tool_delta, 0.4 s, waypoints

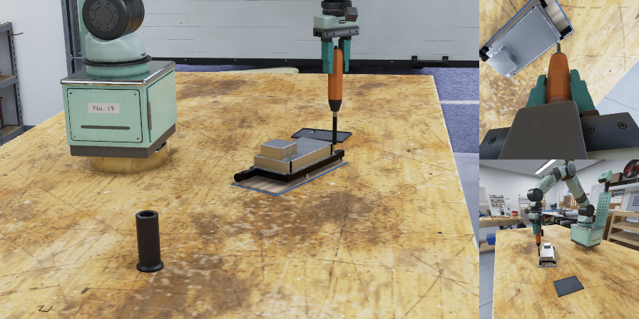R 217 321 1735, 1 100 0, 90 -1 43, 32. Camera 570, -1 30 95, 100 2 0

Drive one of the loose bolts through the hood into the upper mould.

R501500516501500503468
